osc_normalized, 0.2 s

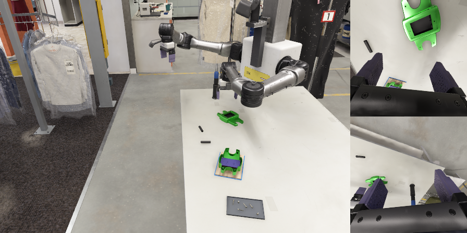R 518 -342 365, 0 0 -100, 0 -100 0, 94. L 306 -9 175, 5 8 -100, -86 51 -1, 94. Base. Camera 1278 1079 878, -42 -75 -50, -86 50 -3

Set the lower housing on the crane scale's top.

[0.000, 0.000, 0.000, 0.000, 0.000, 0.000, -1.00, -0.108, -0.039, -0.086, 0.011, -0.010, -0.412, -1.00, 0.000, 0.000, 0.000]
